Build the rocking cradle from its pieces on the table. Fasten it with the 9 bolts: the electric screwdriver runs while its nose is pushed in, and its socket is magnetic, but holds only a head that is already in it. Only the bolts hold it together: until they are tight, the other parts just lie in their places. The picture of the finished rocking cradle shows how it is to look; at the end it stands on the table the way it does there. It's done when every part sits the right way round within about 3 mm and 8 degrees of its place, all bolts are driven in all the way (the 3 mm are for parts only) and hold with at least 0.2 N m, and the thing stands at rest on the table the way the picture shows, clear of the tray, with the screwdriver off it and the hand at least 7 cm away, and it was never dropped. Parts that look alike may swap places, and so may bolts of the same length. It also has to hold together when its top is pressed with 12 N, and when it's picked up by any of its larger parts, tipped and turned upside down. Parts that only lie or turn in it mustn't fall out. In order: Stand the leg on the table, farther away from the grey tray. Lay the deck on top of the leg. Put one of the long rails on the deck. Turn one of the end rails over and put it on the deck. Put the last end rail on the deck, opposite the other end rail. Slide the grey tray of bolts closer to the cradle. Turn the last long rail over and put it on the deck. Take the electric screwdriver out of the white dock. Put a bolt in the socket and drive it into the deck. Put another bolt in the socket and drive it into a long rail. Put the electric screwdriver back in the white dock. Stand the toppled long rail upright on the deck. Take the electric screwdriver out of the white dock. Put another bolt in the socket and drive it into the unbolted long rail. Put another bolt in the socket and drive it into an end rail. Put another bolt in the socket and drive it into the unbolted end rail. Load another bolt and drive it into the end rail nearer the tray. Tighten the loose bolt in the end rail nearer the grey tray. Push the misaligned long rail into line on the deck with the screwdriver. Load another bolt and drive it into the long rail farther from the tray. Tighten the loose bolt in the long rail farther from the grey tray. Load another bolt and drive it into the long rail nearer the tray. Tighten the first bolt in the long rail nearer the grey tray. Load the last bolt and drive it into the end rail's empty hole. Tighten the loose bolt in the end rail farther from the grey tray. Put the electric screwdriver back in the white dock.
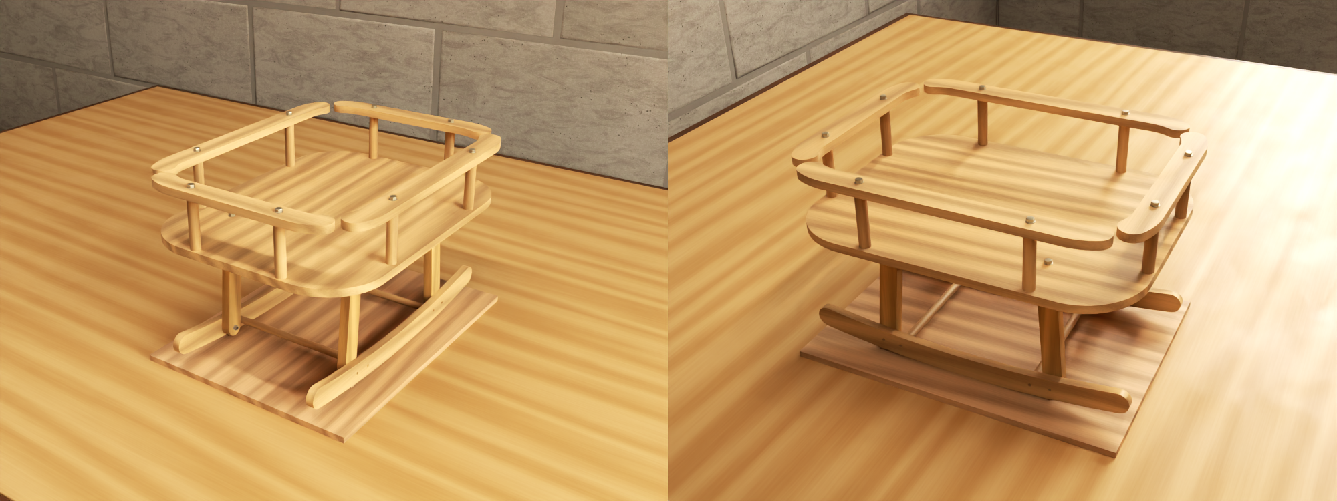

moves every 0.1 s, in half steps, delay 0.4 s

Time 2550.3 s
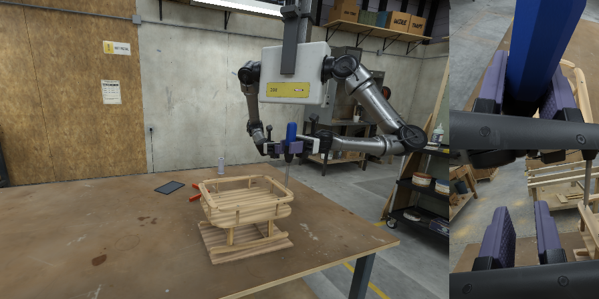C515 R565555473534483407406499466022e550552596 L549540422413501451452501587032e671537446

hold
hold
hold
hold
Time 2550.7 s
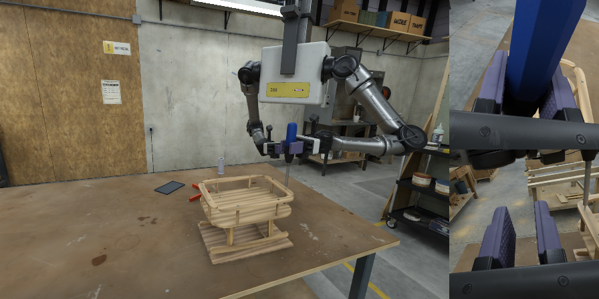C515 R565555473534483407406499466022e550552596 L549540422413502451452501587032e671537446

hold
hold
hold
hold
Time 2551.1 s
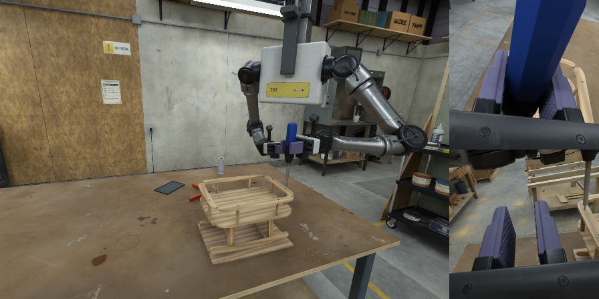C515 R565555473534483407406499466022e550552596 L549540422413502452452501587032e671537446

hold
hold
hold
hold
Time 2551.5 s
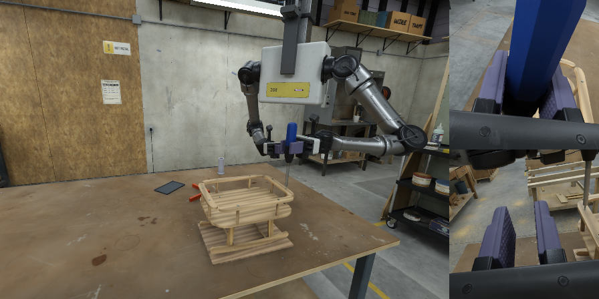C515 R565555473534483407406499466022e550552596 L549540422413501452452501587032e671537446

hold
hold
hold
hold
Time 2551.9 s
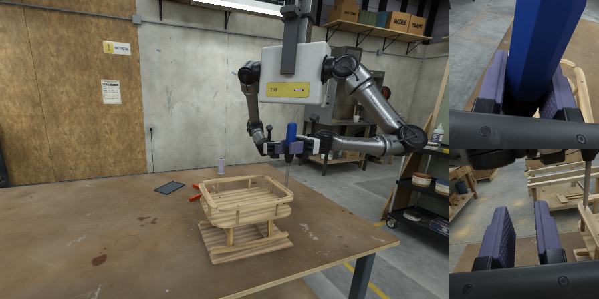C515 R565555473534483407406499466022e550552596 L549540422413502452452501587032e671537446

hold
hold
hold
hold
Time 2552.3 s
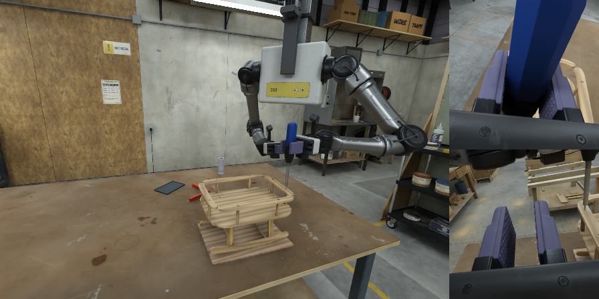C515 R565555473534483407406499466022e550552596 L549540422413502452452501587032e671537446

hold
hold
hold
hold
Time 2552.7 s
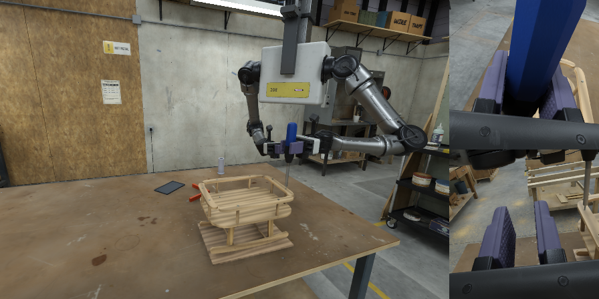C515 R565555473534483407406499466022e550552596 L549540422413502452452501587032e671537446

hold
hold
hold
hold
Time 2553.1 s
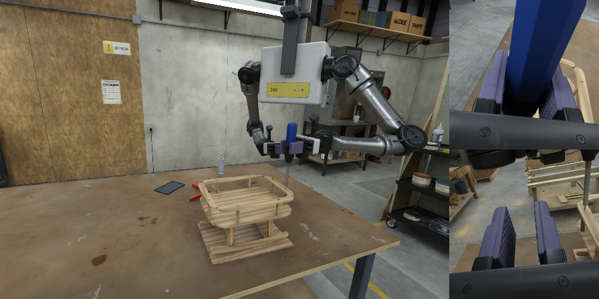C515 R565555473534483407406499466022e550552596 L549540422413502452452501587032e671537446

hold
hold
hold
hold
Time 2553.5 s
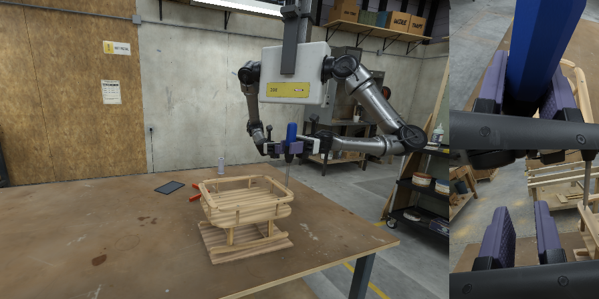C515 R565555473534483407406499466022e550552596 L549540422413502452452501587032e671537446

hold
L501500499
L503504500
L504506502
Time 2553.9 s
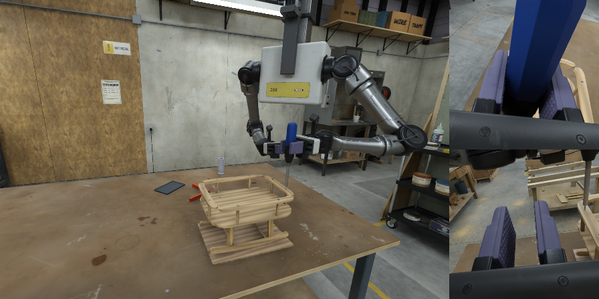C515 R565555473534483407406499466022e550552596 L549540422413502452452501587032e671537446

L501504501
L499502499
L499500496
hold
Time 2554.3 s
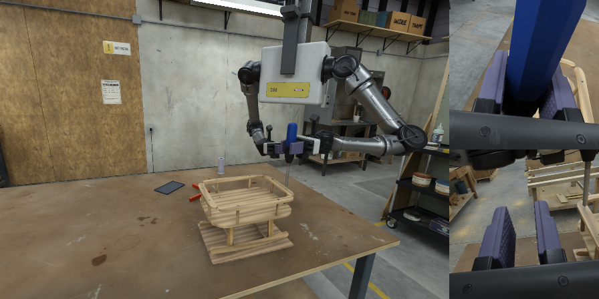C515 R565555473534483407406499466022e550552596 L549541422413502452452501587032e671538446

L501498499
L501498501
L499500501
L497500503
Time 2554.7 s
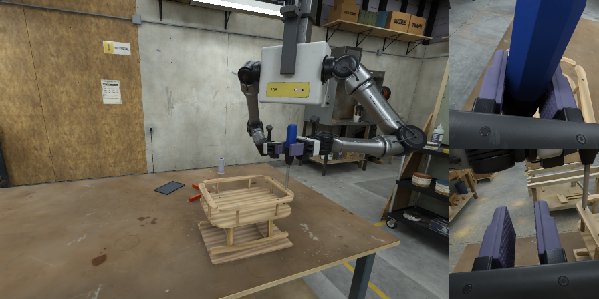C515 R565555473534483407406499466022e550552596 L549542422413502452452501588032e671538447

hold
L500498500
L503500500
hold
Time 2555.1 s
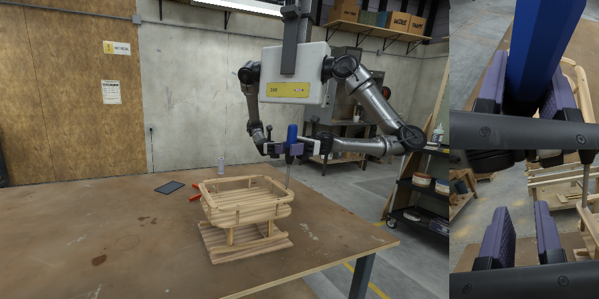C515 R566555473534483407406499466022e550552596 L549542422413502452452501587032e671538447

hold
L499498501
hold
hold
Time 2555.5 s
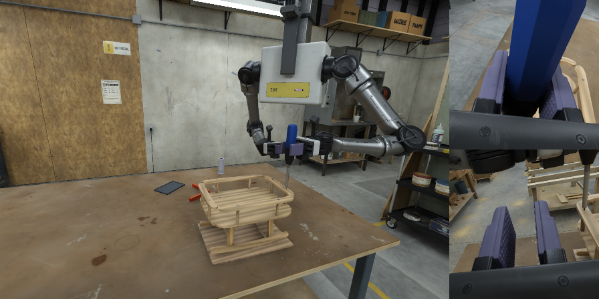C515 R565555473534483407406499466022e550552596 L549542422413501452452501587032e671538447

hold
hold
hold
L500500500503500500500
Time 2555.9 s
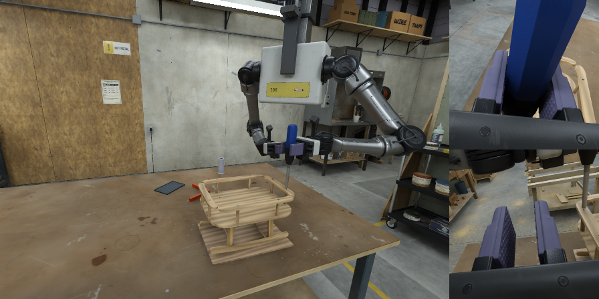C515 R565555473534483407406499466022e550552596 L549542422413501451451501587032e671538447

hold
hold
hold
hold
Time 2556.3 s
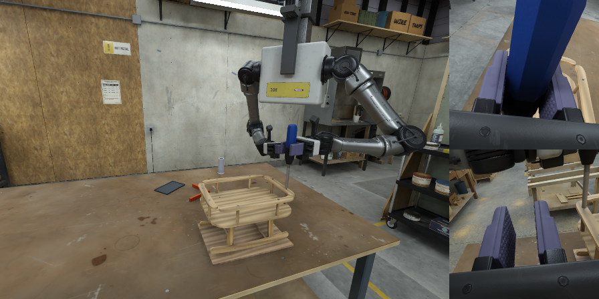C515 R565555473534483407406499466022e550552596 L549542422413501452452501587032e671538447

hold
hold
hold
hold
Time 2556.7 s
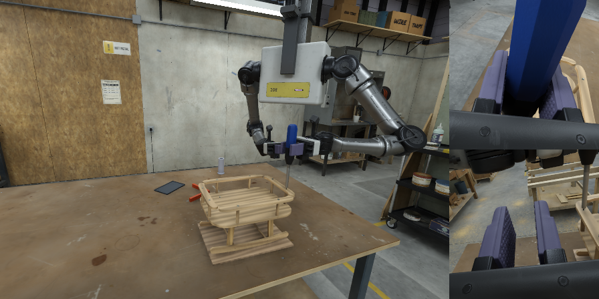C515 R565555473534483407406499466022e550552596 L549542422413502451452501587032e671538447

hold
L500498500501500501500
hold
hold
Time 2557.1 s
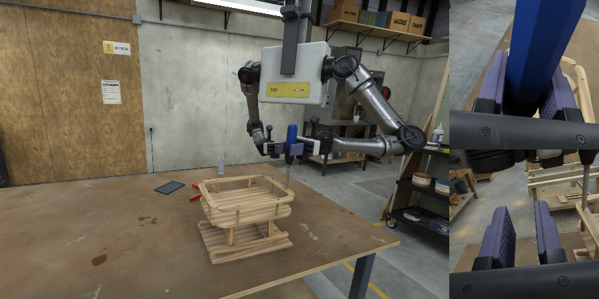C515 R565555473534483407406499466022e550552596 L549542422413502452452501587032e671538447

hold
hold
hold
hold
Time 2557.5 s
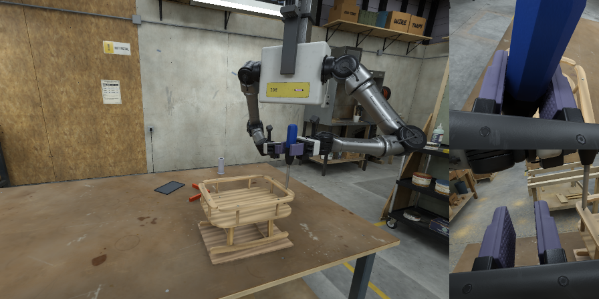C515 R566555473534483407406499466022e550552596 L549542422413502452452501587032e671538447

hold
hold
hold
hold
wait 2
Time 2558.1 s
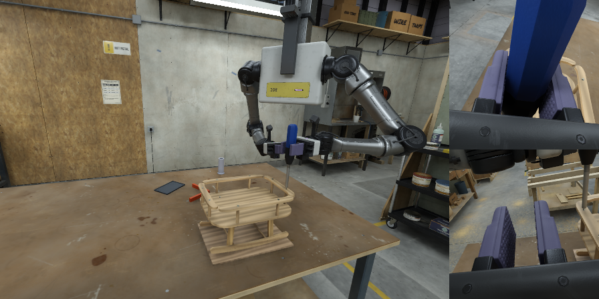C515 R565555473534483407406499466022e550552596 L549542422413502451451500587032e671538447

hold
hold
hold
hold
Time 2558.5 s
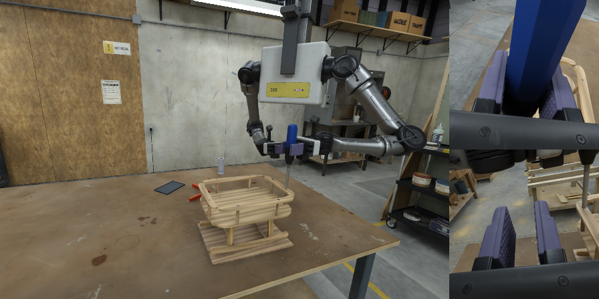C515 R565555473534483407406499466022e550552596 L549542422413502451451500587032e671538447

hold
hold
hold
hold
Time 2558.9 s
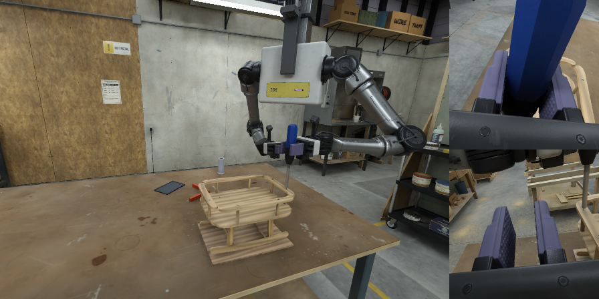C515 R565555473534483407406499466022e550552596 L549542422413502451451500587032e671538447

hold
hold
hold
hold
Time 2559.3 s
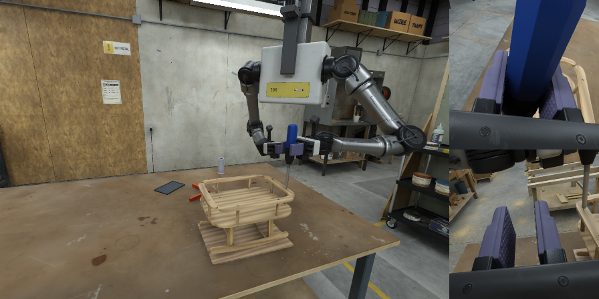C515 R565555473534483407406499466022e550552596 L549542422413502451451500587032e671538447

hold
hold
hold
hold
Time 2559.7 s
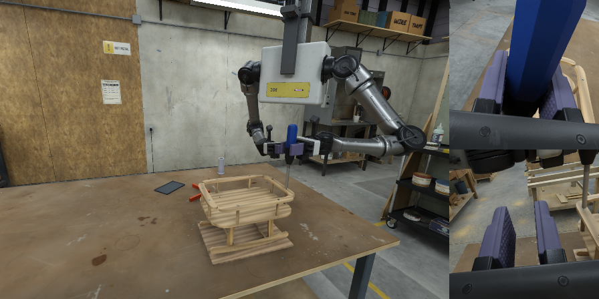C515 R565555473534483407406499466022e550552596 L549542422413502451451500587032e671538447

hold
hold
hold
hold
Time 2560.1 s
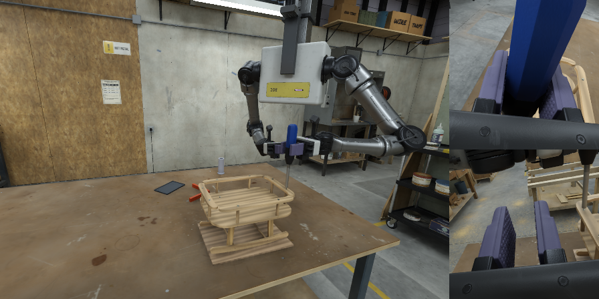C515 R565555473534483407406499466022e550552596 L549542422413502451451500587032e671538447

hold
hold
hold
hold
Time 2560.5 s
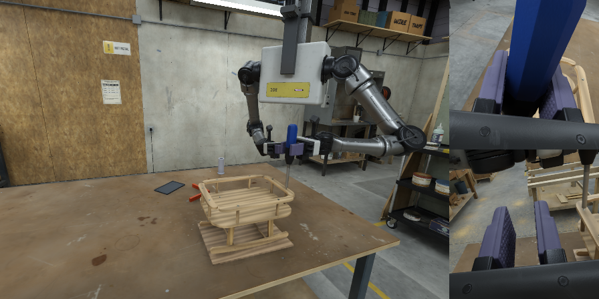C515 R565555473534483407406499466022e550552596 L549542422413502451451501587032e671538447

hold
hold
hold
hold
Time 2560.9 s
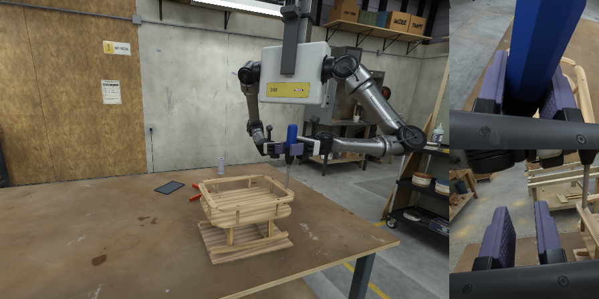C515 R565555473534483407406499466022e550552596 L549542422413502451451500587032e671538447

hold
hold
hold
hold
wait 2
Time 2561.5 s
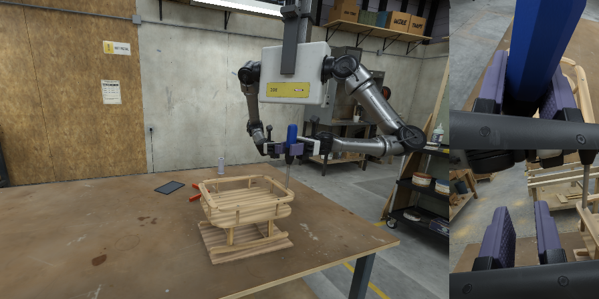C515 R565555473534483407406499466022e550552596 L549542422413502451451500587032e671538447

hold
hold
hold
hold
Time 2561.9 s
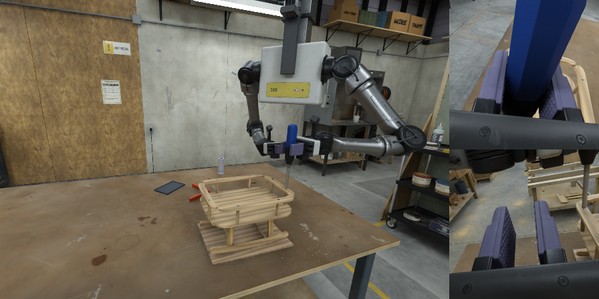C515 R565555473534483407406499466022e550552596 L549542422413502451451500587032e671538447

hold
L500500500
L499502499
hold
